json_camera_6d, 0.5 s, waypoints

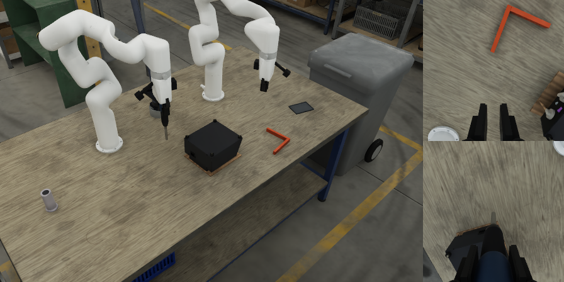R -191 -133 1479, -1 77 64, -44 -58 69, 34. L 245 -257 1708, -1 77 64, -34 60 -73, 14. Camera 1172, 1 -76 -65
{"right": {"position": [-0.191, -0.133, 1.479], "rotation": [-0.900, 0.269, -0.343, -0.436, -0.579, 0.689], "gripper": 0.034}, "left": {"position": [0.245, -0.257, 1.708], "rotation": [0.940, 0.222, -0.260, -0.342, 0.598, -0.725], "gripper": 0.014}}

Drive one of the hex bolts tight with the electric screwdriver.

{"right": {"position": [-0.108, -0.166, 1.513], "rotation": [-0.770, 0.404, -0.494, -0.638, -0.499, 0.587], "gripper": 0.000}, "left": {"position": [0.245, -0.257, 1.708], "rotation": [0.940, 0.222, -0.260, -0.341, 0.598, -0.725], "gripper": 0.014}}
